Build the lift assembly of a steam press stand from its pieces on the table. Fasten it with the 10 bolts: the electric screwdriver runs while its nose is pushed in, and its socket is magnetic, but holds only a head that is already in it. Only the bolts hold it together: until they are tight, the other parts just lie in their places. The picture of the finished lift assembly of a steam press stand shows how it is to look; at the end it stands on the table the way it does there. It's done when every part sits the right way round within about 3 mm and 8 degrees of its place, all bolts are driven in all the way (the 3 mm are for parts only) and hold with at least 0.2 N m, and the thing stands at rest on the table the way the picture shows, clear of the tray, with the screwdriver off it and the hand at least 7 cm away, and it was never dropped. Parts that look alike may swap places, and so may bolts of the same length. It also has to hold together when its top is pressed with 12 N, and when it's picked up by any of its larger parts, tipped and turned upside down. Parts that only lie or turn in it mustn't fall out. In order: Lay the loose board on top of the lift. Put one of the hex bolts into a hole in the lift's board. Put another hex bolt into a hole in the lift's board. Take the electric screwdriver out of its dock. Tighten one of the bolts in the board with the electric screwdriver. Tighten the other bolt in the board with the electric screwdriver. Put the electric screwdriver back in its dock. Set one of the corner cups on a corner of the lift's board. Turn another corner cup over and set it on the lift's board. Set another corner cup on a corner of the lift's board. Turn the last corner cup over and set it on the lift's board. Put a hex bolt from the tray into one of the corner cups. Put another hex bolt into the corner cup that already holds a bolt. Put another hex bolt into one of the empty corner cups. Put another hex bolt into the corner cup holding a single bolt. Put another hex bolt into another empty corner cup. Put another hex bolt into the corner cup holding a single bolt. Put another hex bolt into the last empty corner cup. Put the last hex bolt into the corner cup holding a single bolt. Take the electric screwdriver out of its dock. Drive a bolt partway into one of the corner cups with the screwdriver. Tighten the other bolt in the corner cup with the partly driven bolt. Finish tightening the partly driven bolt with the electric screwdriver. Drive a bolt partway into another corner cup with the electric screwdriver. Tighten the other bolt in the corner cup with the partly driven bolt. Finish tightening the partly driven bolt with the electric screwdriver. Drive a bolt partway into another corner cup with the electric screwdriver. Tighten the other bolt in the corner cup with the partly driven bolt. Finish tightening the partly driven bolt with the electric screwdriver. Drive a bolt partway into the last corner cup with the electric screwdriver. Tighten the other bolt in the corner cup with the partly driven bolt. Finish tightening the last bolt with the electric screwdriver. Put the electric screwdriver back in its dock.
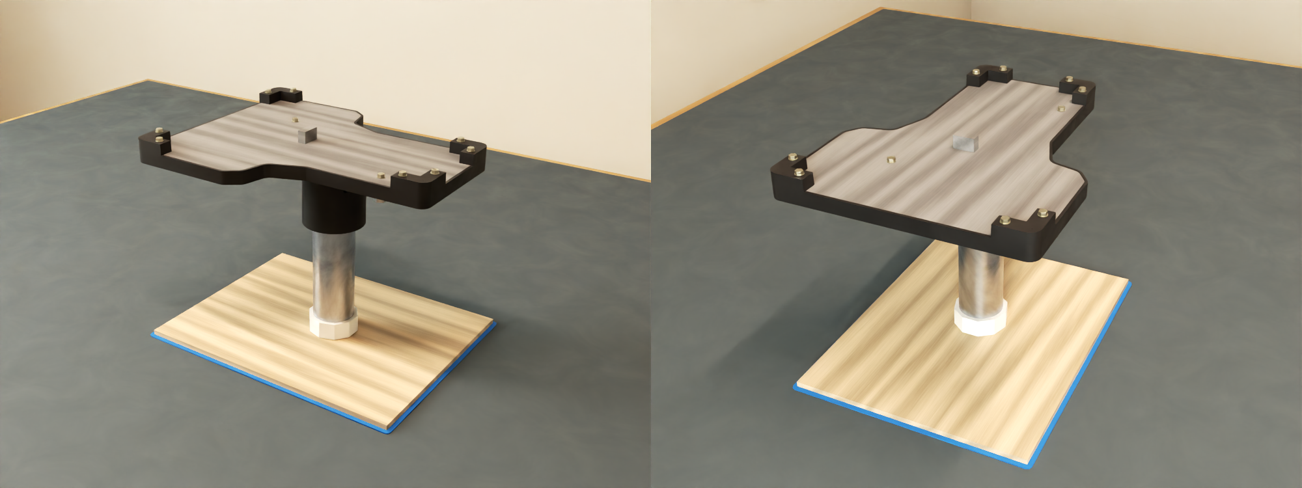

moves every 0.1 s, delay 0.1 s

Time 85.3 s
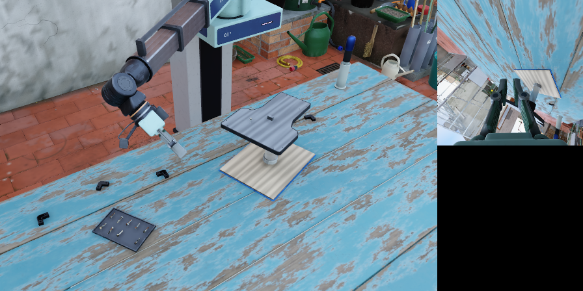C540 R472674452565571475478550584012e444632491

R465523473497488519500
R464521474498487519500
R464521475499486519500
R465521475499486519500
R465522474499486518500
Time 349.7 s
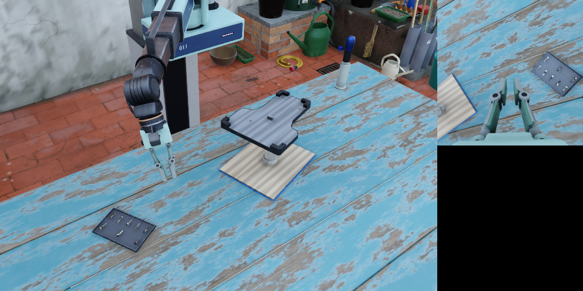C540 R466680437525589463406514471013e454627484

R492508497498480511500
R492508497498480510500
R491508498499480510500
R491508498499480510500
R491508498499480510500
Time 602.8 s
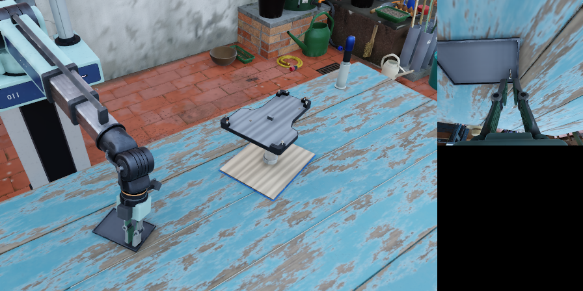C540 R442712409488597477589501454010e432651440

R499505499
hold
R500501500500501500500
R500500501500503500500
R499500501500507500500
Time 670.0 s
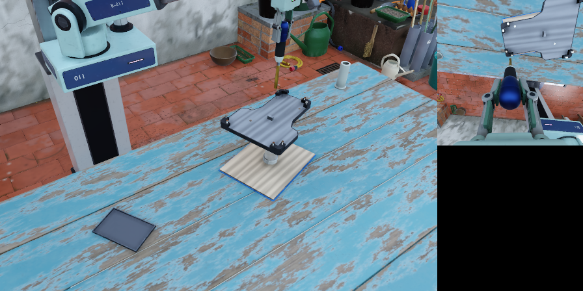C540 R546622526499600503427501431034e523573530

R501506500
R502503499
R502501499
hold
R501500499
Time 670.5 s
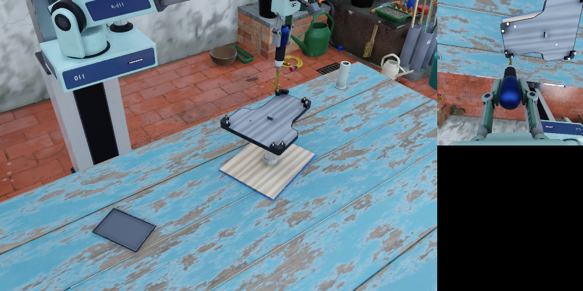C540 R546625525498600503427501431034e524576530

R501500499
R501500499
hold
R502500499
hold
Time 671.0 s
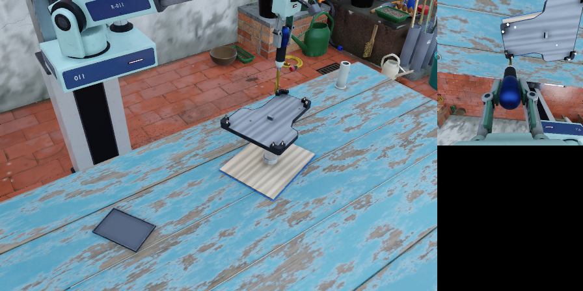C540 R547626525498600503427501431034e524576529

R502499499
hold
R500498500
hold
hold
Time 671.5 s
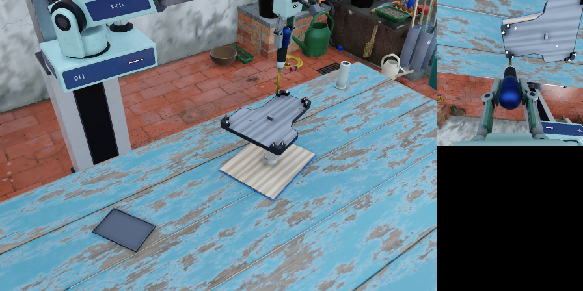C540 R547626525499600503427501431034e525576529

hold
hold
hold
hold
hold
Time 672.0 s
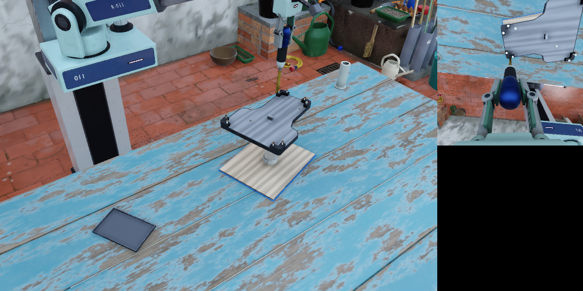C540 R548626525498600503427501431034e525576529

hold
hold
hold
hold
hold
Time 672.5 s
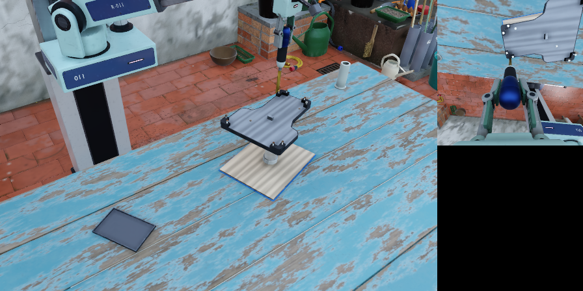C540 R547626525498600503427501431034e525576529

hold
hold
hold
hold
hold
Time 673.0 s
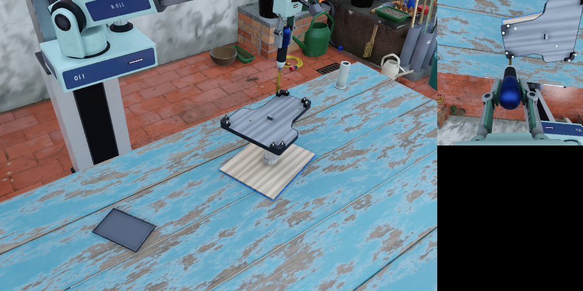C540 R547626525498600503427501431034e525576529

hold
hold
hold
hold
hold
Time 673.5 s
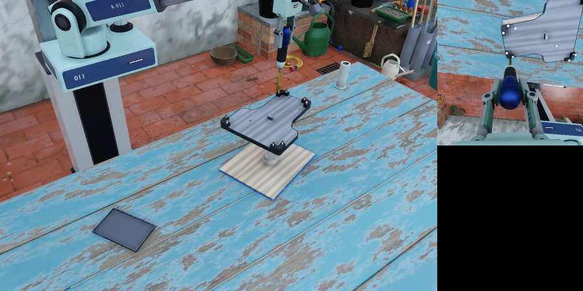C540 R547626525498600503427501431034e525576529

hold
hold
hold
hold
hold
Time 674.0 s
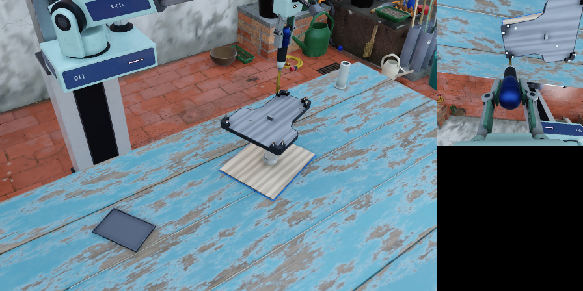C540 R548626525498600503427501431034e525576529

hold
hold
hold
hold
hold
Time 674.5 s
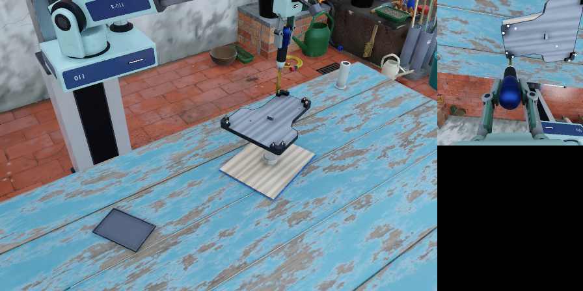C540 R548626525498600503427501431034e525576529

hold
hold
hold
hold
hold
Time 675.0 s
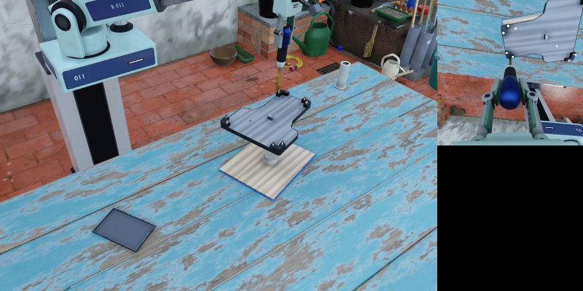C540 R548626525498600503427501431034e525576529

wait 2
R499497500
R499494501
R499490501
R499485500
R500482497
R503484492
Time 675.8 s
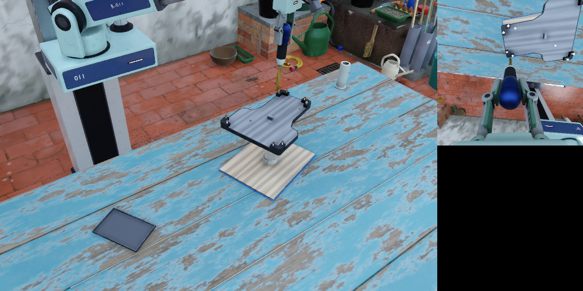C540 R547623525499600503427501431034e525573529

R506489488
R508495485
R507499486500501500500
R504501491
hold
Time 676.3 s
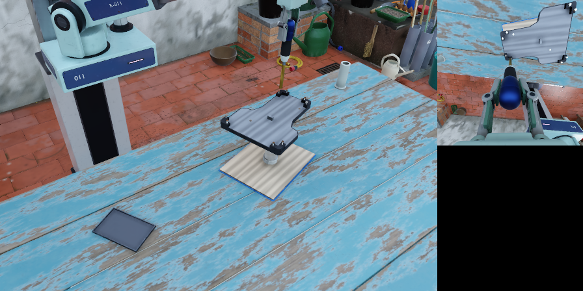C540 R550618520498600503427501432034e527570525

R500499499
hold
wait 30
R499500501
R497501503
R496503504
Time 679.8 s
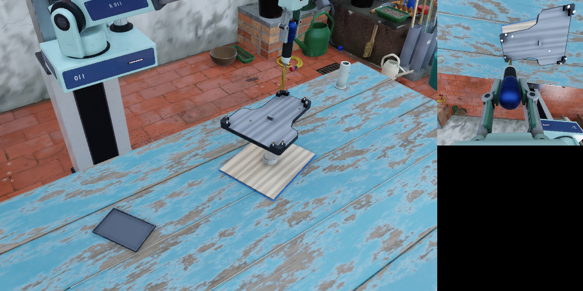C540 R550619519498600503427501432034e528570524

R495503504
R496503503
R498502502
R499502501
R500502501
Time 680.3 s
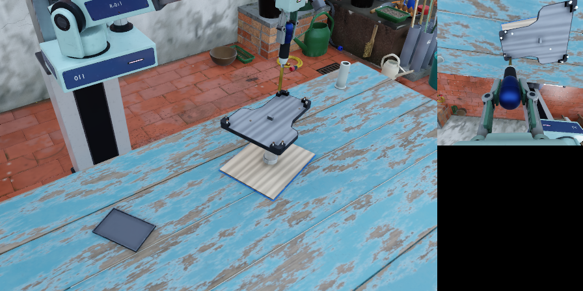C540 R548620520499600503427501432034e526571525

hold
R500501500
R500502500
hold
R499502500
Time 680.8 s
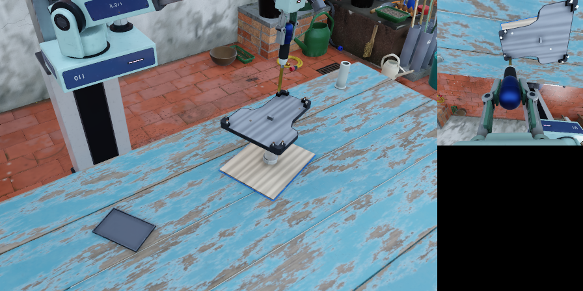C540 R548621520498600503427500432034e526572525

hold
hold
R500502500
hold
hold
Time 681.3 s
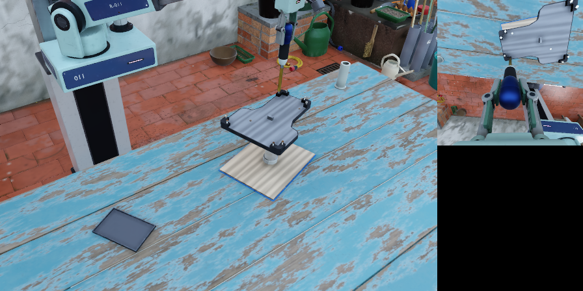C540 R548621520499600502427501432034e526572525

hold
hold
hold
hold
hold
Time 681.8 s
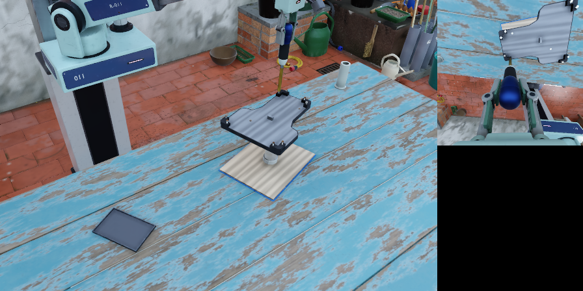C540 R548621520499600502427501432034e526572525

hold
hold
hold
hold
hold
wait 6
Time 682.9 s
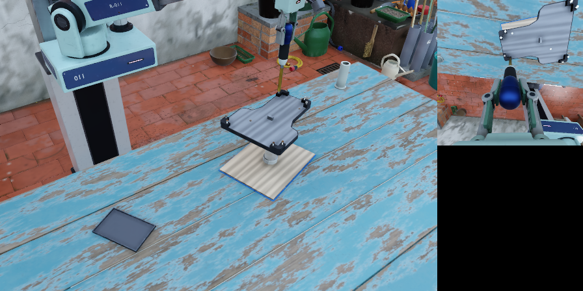C540 R548621520498600502427501432034e526572525

hold
hold
hold
hold
hold
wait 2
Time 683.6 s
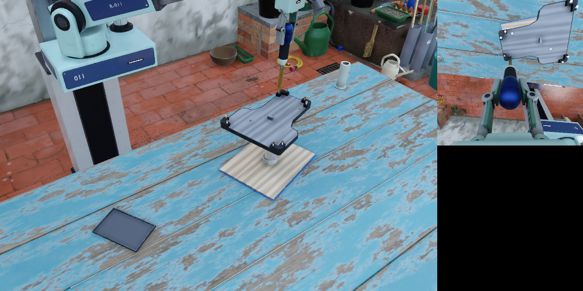C540 R548621520498600502427501432034e526572525

hold
hold
hold
hold
hold
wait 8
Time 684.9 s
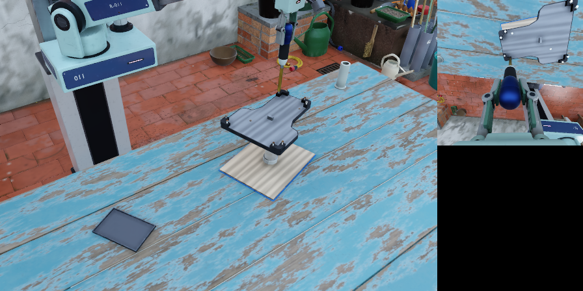C540 R548621520498600502427500432034e526572525

hold
hold
hold
hold
hold
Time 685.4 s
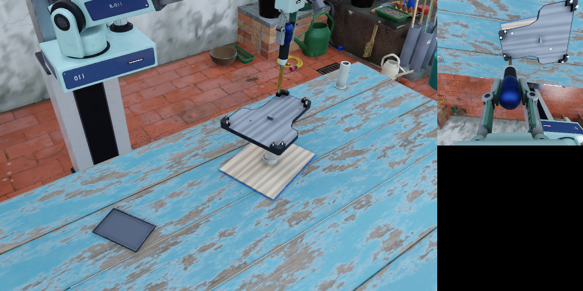C540 R548621520498600502427500432034e526572525

hold
hold
hold
hold
hold
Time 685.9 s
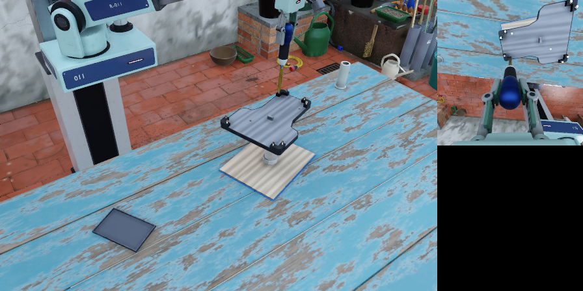C540 R548621520498600502427500432034e526572525

hold
hold
hold
hold
hold
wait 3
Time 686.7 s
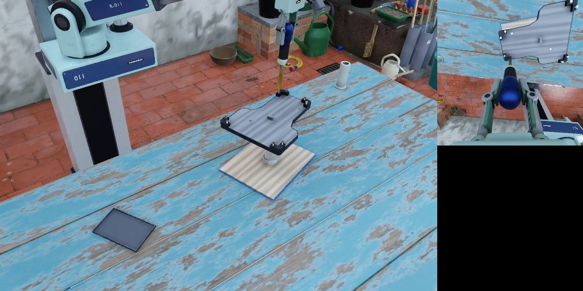C540 R548621520498600502427500432034e526572525

hold
hold
hold
hold
hold
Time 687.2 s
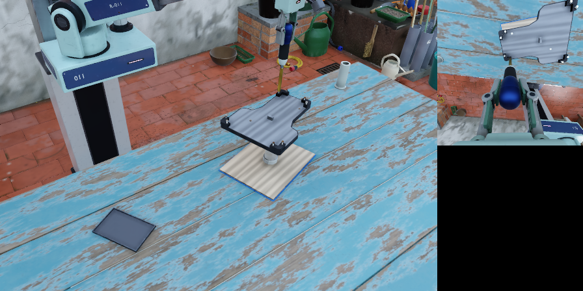C540 R548621520498600502427500432034e526572525

hold
hold
hold
hold
hold
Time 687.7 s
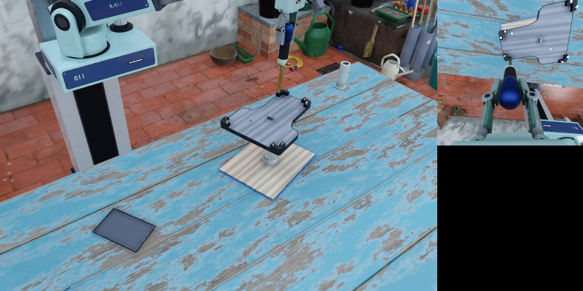C540 R548621520498600502427500432034e526572525

hold
hold
hold
hold
hold
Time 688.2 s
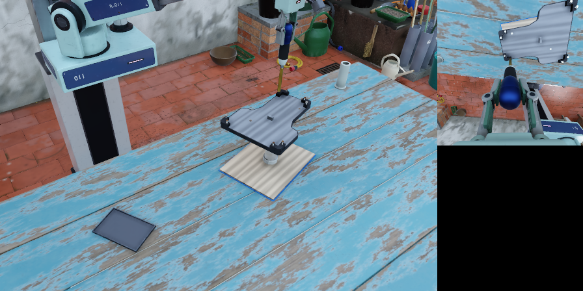C540 R548621520498600502427500432034e526572525

hold
hold
hold
hold
hold
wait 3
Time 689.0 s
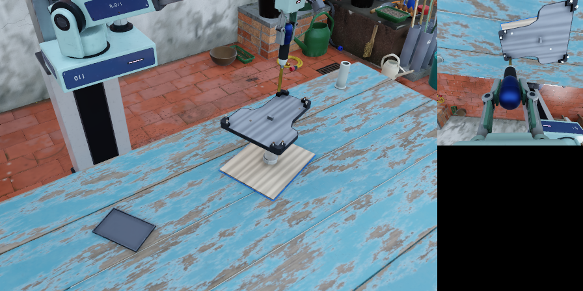C540 R548621520498600502427500432034e526572525

hold
hold
hold
hold
hold
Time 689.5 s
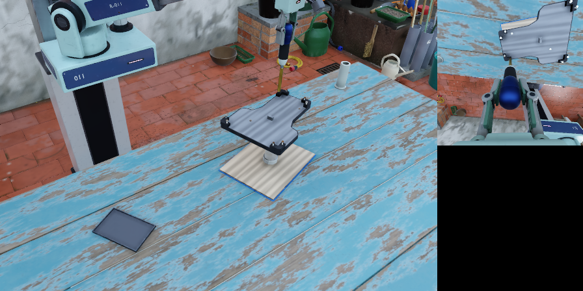C540 R548621520498600502427500432034e526572525

hold
hold
hold
hold
hold
hold
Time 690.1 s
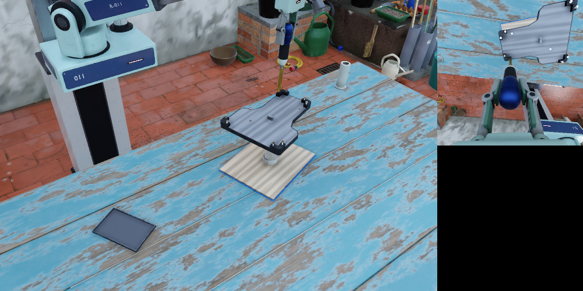C540 R548621520498600502427500432034e526572525

hold
hold
hold
hold
hold
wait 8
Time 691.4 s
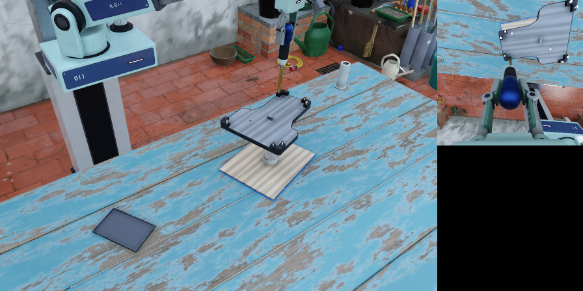C540 R548621520498600502427500432034e526572525

hold
hold
hold
hold
hold
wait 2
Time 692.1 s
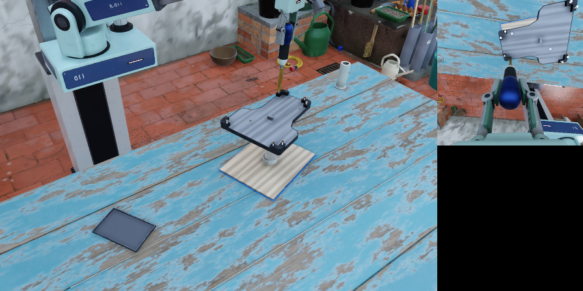C540 R548621520498600502427500432034e526572525

hold
hold
hold
hold
hold
hold
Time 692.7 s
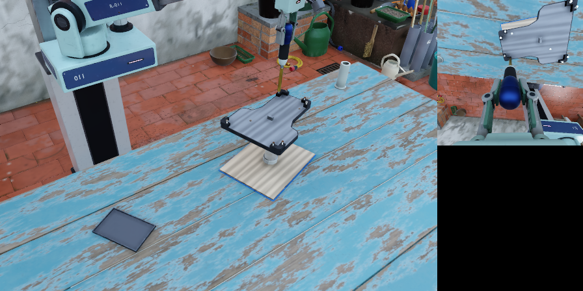C540 R548621520498600502427500432034e526572525

hold
hold
hold
hold
hold
